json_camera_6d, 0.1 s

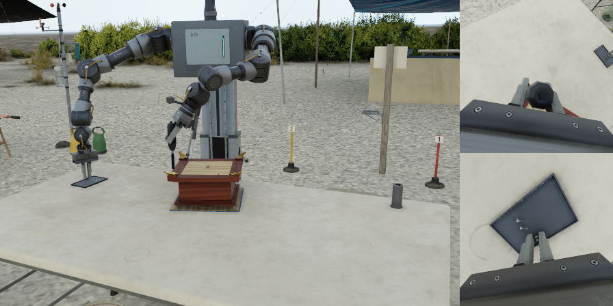R -693 111 2252, 2 97 26, -79 17 -59, 12. L -238 -55 1811, -55 83 6, -26 -24 93, 31. Base. Camera 698, -2 -97 -26
{"right": {"position": [-0.693, 0.111, 2.252], "rotation": [0.611, 0.189, -0.769, -0.792, 0.173, -0.586], "gripper": 0.012}, "left": {"position": [-0.238, -0.055, 1.811], "rotation": [-0.795, -0.496, -0.350, -0.262, -0.239, 0.935], "gripper": 0.031}, "base": [0.000, 0.000, 0.000]}

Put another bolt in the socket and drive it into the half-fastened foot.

{"right": {"position": [-0.692, 0.111, 2.253], "rotation": [0.610, 0.189, -0.769, -0.792, 0.172, -0.586], "gripper": 0.012}, "left": {"position": [-0.238, -0.054, 1.812], "rotation": [-0.795, -0.496, -0.350, -0.262, -0.239, 0.935], "gripper": 0.000}, "base": [0.000, 0.000, 0.000]}
